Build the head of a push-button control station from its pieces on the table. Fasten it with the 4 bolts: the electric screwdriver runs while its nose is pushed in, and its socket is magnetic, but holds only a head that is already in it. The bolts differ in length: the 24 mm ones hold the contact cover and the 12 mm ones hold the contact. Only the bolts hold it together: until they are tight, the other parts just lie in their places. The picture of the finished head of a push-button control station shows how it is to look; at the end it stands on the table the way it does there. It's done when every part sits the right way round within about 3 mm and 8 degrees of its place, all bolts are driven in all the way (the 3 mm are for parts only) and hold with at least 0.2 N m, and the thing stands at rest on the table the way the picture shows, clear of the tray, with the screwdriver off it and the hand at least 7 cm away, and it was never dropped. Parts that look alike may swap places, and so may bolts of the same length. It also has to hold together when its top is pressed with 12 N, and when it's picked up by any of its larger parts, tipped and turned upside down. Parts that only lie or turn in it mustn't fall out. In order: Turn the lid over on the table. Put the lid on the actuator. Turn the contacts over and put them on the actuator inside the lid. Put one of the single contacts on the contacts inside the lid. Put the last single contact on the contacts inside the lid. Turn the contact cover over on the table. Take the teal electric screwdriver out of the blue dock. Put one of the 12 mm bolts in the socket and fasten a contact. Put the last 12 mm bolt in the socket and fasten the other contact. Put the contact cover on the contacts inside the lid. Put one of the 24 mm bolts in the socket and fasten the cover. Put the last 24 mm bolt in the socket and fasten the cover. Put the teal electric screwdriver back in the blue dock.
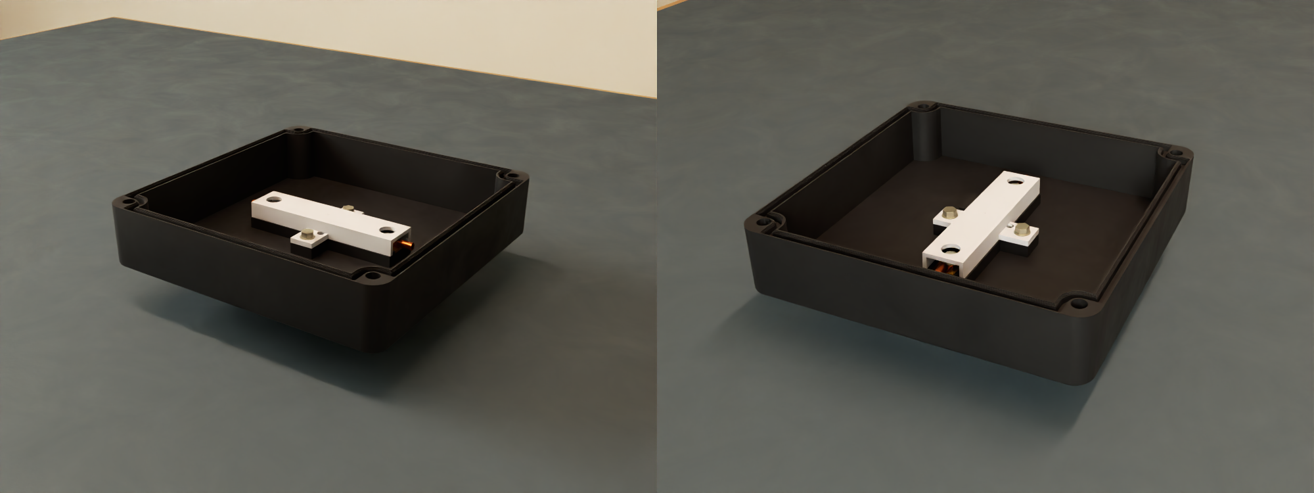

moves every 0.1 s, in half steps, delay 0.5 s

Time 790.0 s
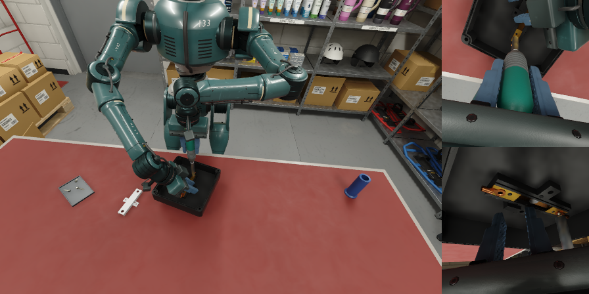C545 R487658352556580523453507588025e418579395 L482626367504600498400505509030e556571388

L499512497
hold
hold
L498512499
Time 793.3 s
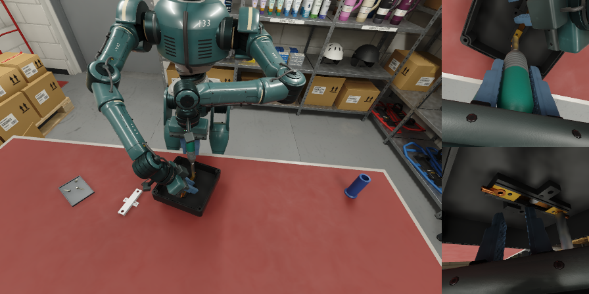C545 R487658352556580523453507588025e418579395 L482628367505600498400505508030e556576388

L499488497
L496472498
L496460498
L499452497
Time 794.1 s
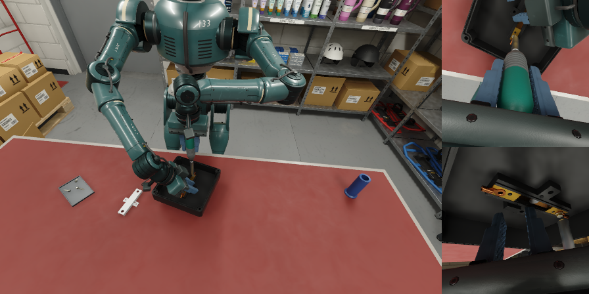C545 R487658352556580524453507588025e418579395 L482622367503600498400503509030e556573388

L499494497
L501500498
L501500498
hold
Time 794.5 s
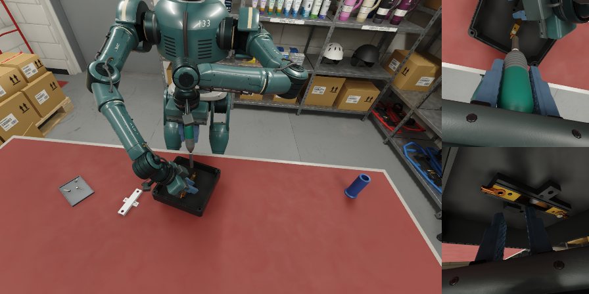C545 R487658352556580524453507588025e418579395 L482611367503600498400504509030e555568387

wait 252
R499518502
R499510502
R497498501
R498484499
R494466498
R486450496
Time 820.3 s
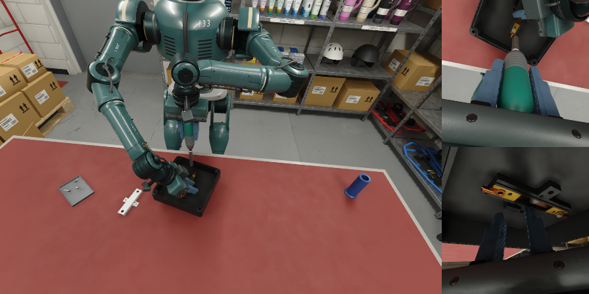C545 R487658352556580524453507588025e418579395 L482611367503600498400503509030e555568387

R475442493
R462442492497496501500
R444454498492490503500
R421478507487482505500
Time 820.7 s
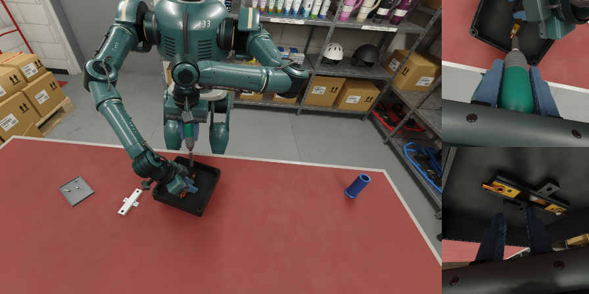C545 R487655352555580523453507588025e416576394 L482611367503600498400503509030e555568387

R400502513482474507500
R393514515478470510500
R393516515478470510497
R395518516480470511500
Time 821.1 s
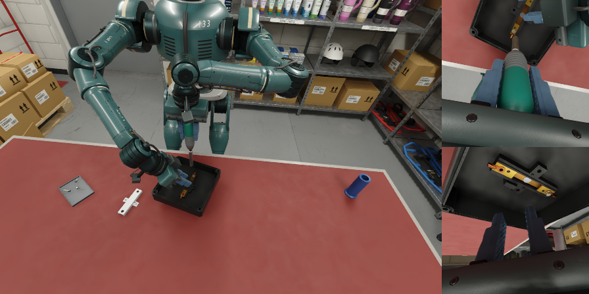C545 R479644350554582522450509586025e407566394 L482611367503600498400503509030e555568387

R393518515482468512496
R396518514482468512500
R395518516484468513500
R394516517484468513500
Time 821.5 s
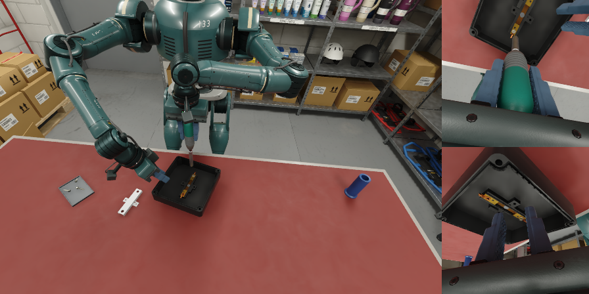C545 R458645353544588519433518572024e393561398 L482611367503600498400503509030e555568387

R394514517484468513500e441506540
R394514517485468513500
R394516517488468512503
R395514516488468512500e450510544
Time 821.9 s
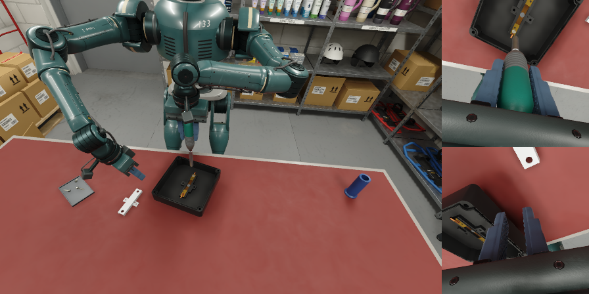C545 R436649356533593516417520552020e381559404 L482611367503600498400503509030e555568387

R397514516487466514496
R397514516489466515500
R399516517489466515500e461514544
R399514517489468515500
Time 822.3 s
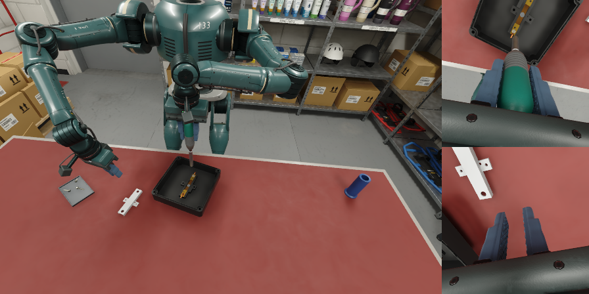C545 R414652360521597512406517529021e369560412 L482611367503600498400503509030e555569387

R402516519492468514500
R417514514494472513500
R439520510496480509500
R465524505498490506500
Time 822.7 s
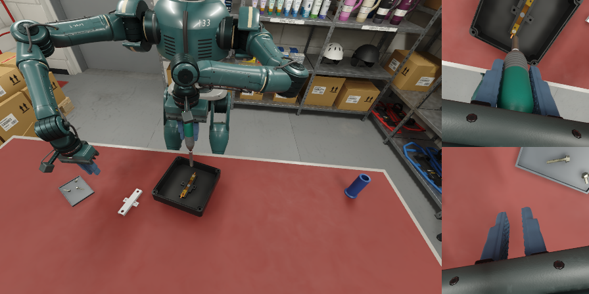C545 R393655364509599507400509504017e360562422 L482611367503600498400503509030e555568387

R488522502
R500512500
hold
hold
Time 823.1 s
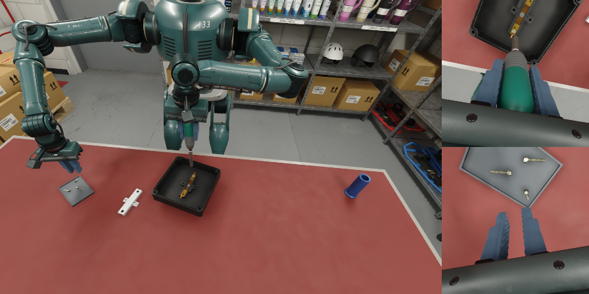C545 R375658367499600503401500484017e355564428 L482611367503600498400503509030e555568387

hold
hold
hold
hold
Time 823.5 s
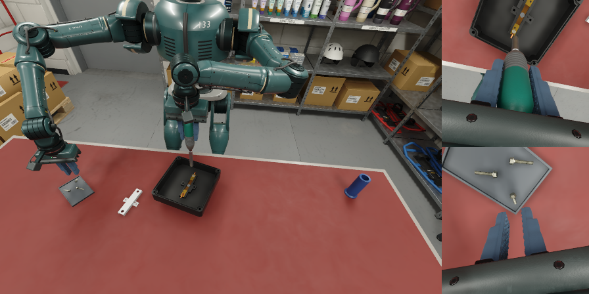C545 R374661367499600503402499483017e355565428 L482611367503600498400503509030e555568387

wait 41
R501502498500500500503
R501506492500498500500
R503514484500496500496
R504522476498494499500
R505528474498492499500
R502526481
R501522492
R501518498
R500514500
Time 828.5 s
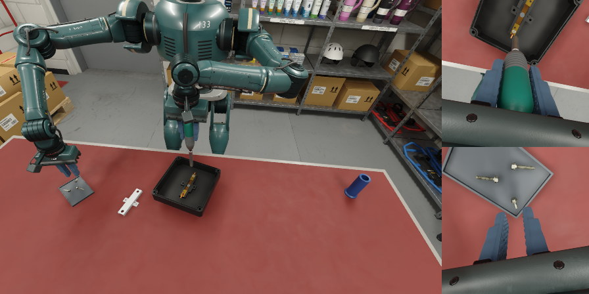C545 R374663365499600502402499481013e358567425 L482611367503600498400503509030e555568387

hold
R499504502
R499500502500500500487
hold
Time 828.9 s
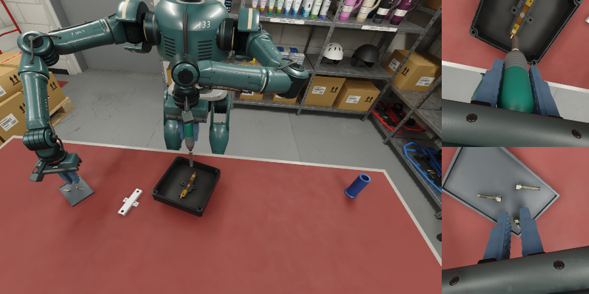C545 R375668362499600502402499478013e360570422 L482611367503600498400503509030e555568387

R500500500
hold
hold
hold
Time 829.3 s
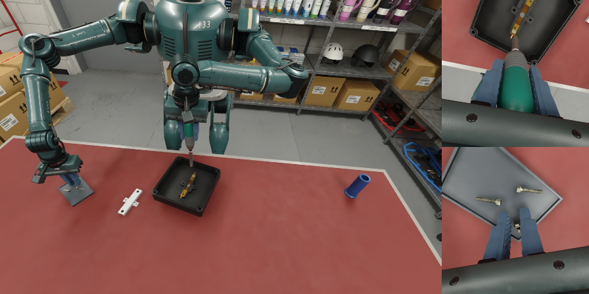C545 R375670362499600502402499478013e360571422 L482611367503600498400503509030e555568387

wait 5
R500498500
R500492500
R500484500502498501500
R500480500501492503500
R501482498499484502500
R503490497500468500500
